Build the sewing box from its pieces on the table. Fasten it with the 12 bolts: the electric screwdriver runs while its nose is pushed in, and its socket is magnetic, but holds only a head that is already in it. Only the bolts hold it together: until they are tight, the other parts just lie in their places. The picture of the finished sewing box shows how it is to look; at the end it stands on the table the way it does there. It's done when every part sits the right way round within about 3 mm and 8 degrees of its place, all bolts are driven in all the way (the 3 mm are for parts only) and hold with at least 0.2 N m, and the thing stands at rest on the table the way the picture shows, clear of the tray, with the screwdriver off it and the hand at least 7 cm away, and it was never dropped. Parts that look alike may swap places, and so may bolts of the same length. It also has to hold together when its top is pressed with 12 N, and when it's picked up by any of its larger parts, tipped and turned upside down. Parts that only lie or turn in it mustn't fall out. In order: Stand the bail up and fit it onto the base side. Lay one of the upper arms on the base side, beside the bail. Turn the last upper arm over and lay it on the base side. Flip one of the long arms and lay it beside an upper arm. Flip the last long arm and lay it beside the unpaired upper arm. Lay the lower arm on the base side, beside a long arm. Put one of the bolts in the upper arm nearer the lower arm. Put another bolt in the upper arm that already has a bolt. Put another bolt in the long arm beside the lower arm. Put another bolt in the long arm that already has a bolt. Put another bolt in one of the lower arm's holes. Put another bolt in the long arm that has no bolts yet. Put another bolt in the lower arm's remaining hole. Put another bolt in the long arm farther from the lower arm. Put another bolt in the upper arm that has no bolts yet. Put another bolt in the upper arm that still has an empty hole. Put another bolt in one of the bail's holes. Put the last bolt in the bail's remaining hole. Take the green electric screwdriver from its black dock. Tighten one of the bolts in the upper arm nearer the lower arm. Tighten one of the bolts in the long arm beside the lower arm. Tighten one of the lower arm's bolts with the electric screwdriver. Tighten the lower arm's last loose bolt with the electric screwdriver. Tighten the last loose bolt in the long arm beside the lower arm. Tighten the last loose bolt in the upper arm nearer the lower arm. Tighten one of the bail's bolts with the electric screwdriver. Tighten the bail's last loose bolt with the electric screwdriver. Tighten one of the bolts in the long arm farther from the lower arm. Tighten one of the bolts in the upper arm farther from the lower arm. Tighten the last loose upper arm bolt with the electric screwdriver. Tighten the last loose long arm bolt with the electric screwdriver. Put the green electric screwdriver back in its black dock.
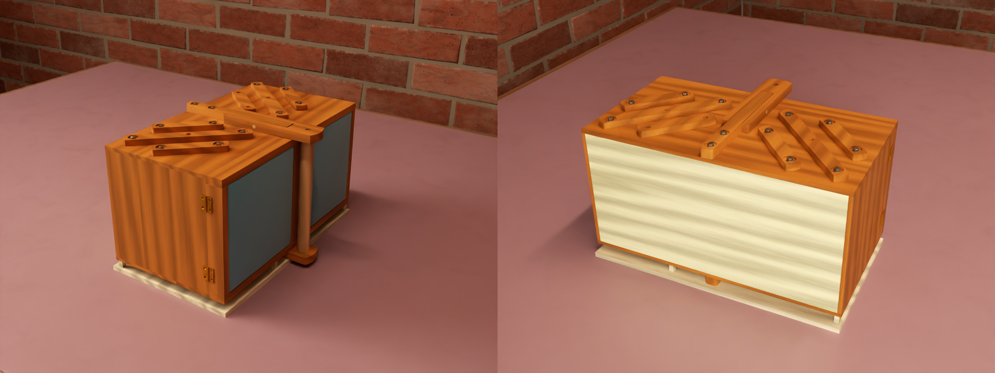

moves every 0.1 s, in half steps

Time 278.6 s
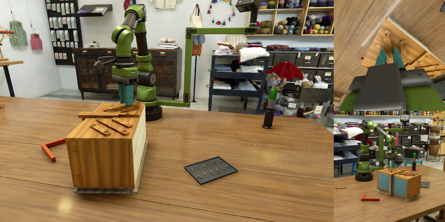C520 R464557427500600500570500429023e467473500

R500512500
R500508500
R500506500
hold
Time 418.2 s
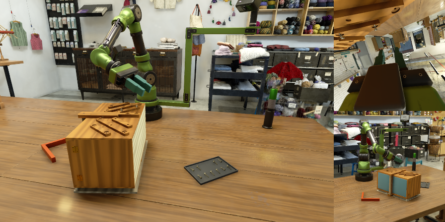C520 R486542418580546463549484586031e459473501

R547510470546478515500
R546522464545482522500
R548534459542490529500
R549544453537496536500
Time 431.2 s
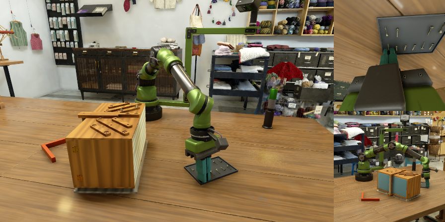C520 R530601377508599488582500558006e495515450

R498468501
R497434502502500499500
R491412505503498498500
R483402507505496497500
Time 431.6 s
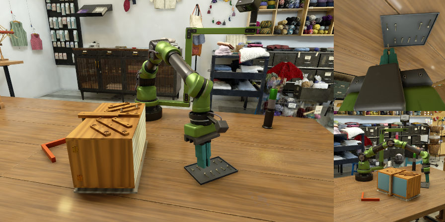C520 R529589378509599489581499558006e494510452

R474398511507496496500
R465402516509494495500
R455408522511492491500
R451414526512492489500
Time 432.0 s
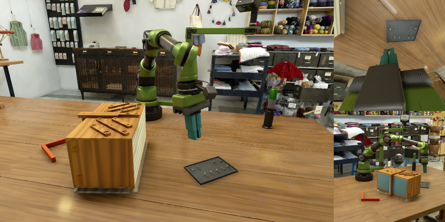C520 R520565382515599497578490562006e488501457

R442422531514492485500
R437430534515490482500
R433438539514488476500
R433444544510488469500
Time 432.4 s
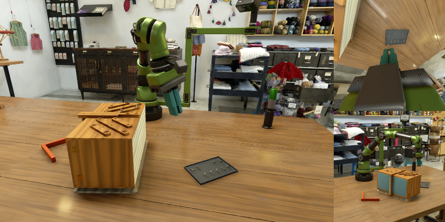C520 R507550390530595507570473566006e477494461

R430448547504492463500e425462541
R429452548498494460500
R427456545488496456500
R426460540482498453500
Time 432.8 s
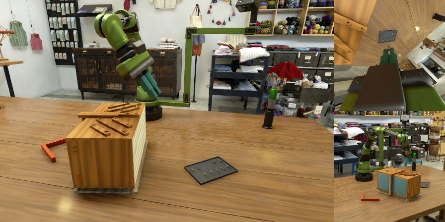C520 R491540400558582504556457571006e462485473

R427468533474504455500
R432476526465510460500
R435482519459514466500
R435488515456518472500
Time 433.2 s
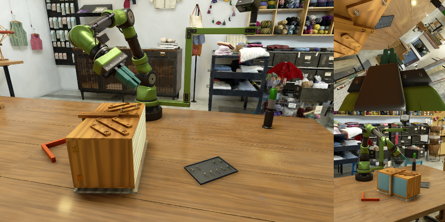C520 R476535405577560479550462578006e454479487

R433494511456522479500
R433500509454524485500
R434510510454526492500
R437518511456528496500
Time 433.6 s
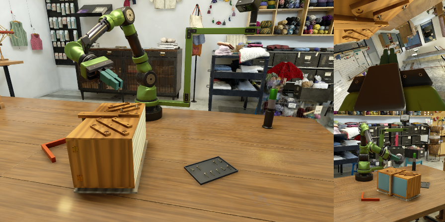C520 R464536407577542451560481578006e452476496

R442528511461528500500
R451534512467524503500
R467540510475520505500
R479544508481514504500
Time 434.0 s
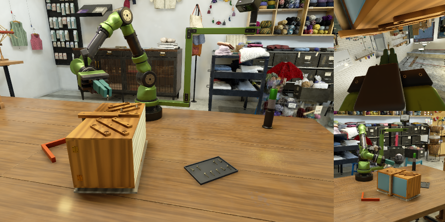C520 R453544410564527428575501567006e450476499

R493540504489508502500
R501532502497504502500
R503518501
hold
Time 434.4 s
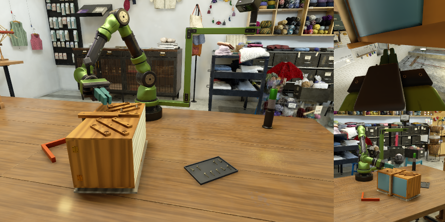C520 R452550410562525425576504564006e446478497

R500500500500500500500
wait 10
R500504500
R499510503
R498512504
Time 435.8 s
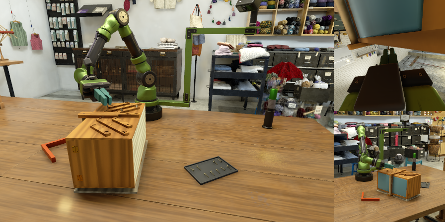C520 R452550411562525425576504564006e445478497

R497510502
R500508500
R502506499
R501504497
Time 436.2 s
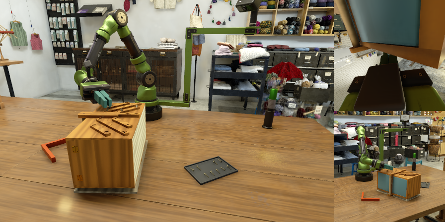C520 R452552411562525425576504564006e444479496

R501502497
R502502496
R502502499
hold
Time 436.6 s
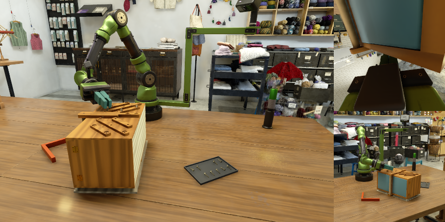C520 R452553410562525425576504564006e444479496

R500502500
hold
hold
R500500500
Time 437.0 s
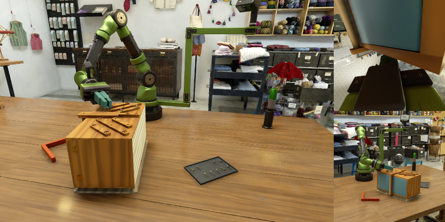C520 R452553410562525425576504564006e444479496

hold
hold
hold
hold
hold
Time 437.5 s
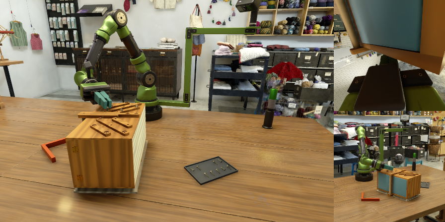C520 R452553410562525425576504564006e444479496

hold
hold
hold
hold
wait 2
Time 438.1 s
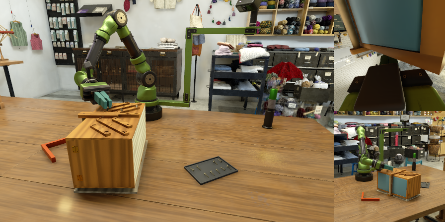C520 R452553410562525425576504564006e444479496

hold
hold
hold
hold
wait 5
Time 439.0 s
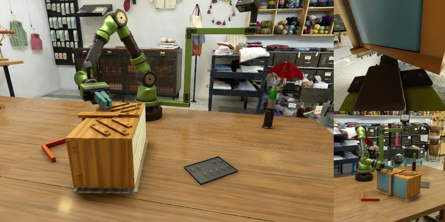C520 R452553410562525425576504564006e444479496

hold
hold
hold
hold
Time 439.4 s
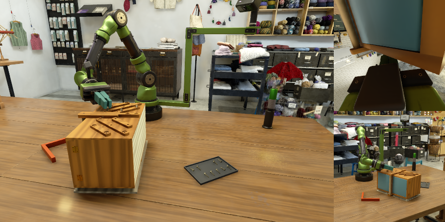C520 R452553410562525425576504564006e444479496

hold
hold
hold
hold
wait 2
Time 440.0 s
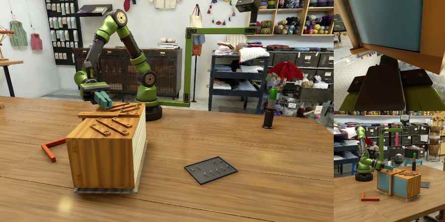C520 R452553410562525425576504564006e444479496

hold
hold
hold
hold
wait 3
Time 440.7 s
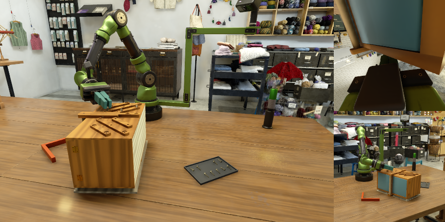C520 R452553410562525425576504564006e444479496

hold
hold
hold
hold
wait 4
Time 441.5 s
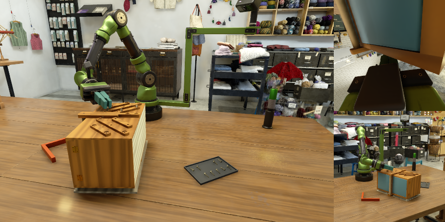C520 R452553410562525425576504564006e444479496

hold
hold
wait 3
R500500500500500500514
R500500500500500500504
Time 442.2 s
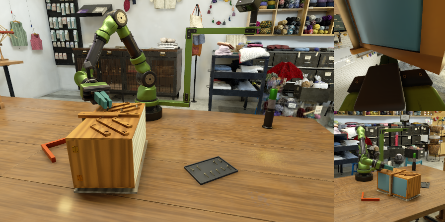C520 R452553410562525425576504564006e444479496

hold
hold
hold
hold
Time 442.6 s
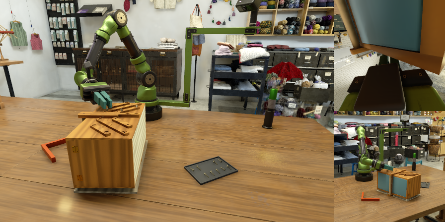C520 R452553410562525425576504564010e444479496

hold
hold
R500496500
R500490500
R499476498500498500521
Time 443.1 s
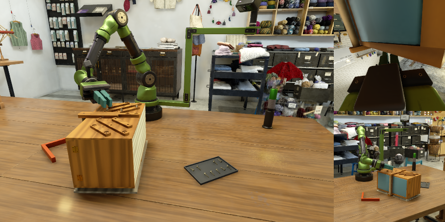C520 R452551410562525425576504564010e444479496

R500456496503496498500
R507440489513492495500
R529434478527482491500
R550438471539474491500
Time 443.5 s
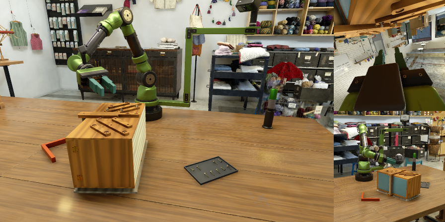C520 R456539407570532436569491571031e450476498

R567456468544474493500
R574476469547476498500
R578490471550478503500
R582500473552482509500
